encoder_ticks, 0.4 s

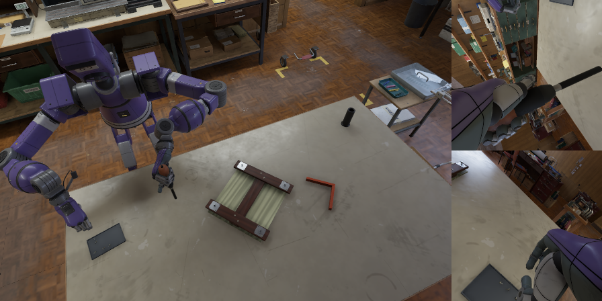R joints 87 56 -51 109 61 -72 25, 559 -213 173, 0 -1 -100, 94 35 0, 5, tips 17 33 107, 18 61 108, 6 44 74, -10 40 66. L joints 116 53 -82 120 29 -57 -13, 626 152 314, 85 39 -35, -38 92 9, 0, tips 65 -96 79, 21 -29 72, 5 -25 64, -11 -25 58. Torso joints 384. Base. Camera 1136 192 1119, -59 18 -79, 35 94 -5
3039,2682,1471,3284,2741,1228,2329,5,17,33,107,18,61,108,6,44,74,-10,40,66,3373,2652,1115,3410,2377,1402,1903,0,65,-96,79,21,-29,72,5,-25,64,-11,-25,58,384,0,0,2048

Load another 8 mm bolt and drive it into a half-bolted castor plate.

3039,2682,1471,3283,2742,1228,2329,5,17,33,107,18,61,108,7,44,74,-10,40,66,3375,2652,1115,3409,2382,1401,1902,0,64,-96,80,21,-30,69,6,-29,61,-12,-27,53,384,4,-28,2060
